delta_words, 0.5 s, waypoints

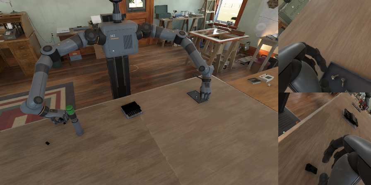R -514 694 604, 3 100 -4, 91 -1 42, 11, tips 17 27 108, 26 65 109, 6 44 74, -13 41 67. L 485 698 837, -1 100 0, 12 0 99, 5, tips 17 -31 108, 25 -61 109, 6 -44 75, -13 -40 67. Base. Camera 722, -1 60 80, 100 2 0

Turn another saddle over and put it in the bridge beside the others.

R left 9 down 8 away 18 tipnear 27 tipright 19 open 1t500500500i499500500m500500499r500500499 L right 0 close 1t500500500i500500500m500500500r500500500 B500500500
